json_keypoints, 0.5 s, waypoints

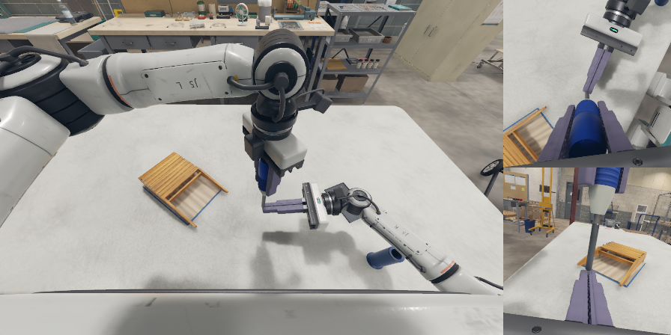R 365 -45 116, 0 98 -18, 100 0 0, 1. L 365 -33 258, 0 0 -100, -87 -49 0, 37. Base. Head 0 52. Camera 145 0 600, 62 0 -79, 0 -100 0
{"right": {"points": [364.2, -163.1, 138.0, 354.2, -45.1, 115.9, 375.3, -45.2, 115.9]}, "left": {"points": [364.8, -33.0, 378.0, 339.9, -47.2, 258.1, 389.3, -19.2, 258.0]}, "base": [0.0, 0.0, 0.000], "head": [0.002, 0.907]}

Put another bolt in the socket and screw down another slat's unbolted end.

{"right": {"points": [364.1, -162.9, 136.8, 346.7, -45.0, 114.2, 382.9, -45.2, 114.0]}, "left": {"points": [364.4, -33.3, 379.8, 355.6, -38.5, 259.9, 373.0, -28.6, 259.8]}, "base": [-0.1, 0.0, 0.000], "head": [0.003, 0.909]}
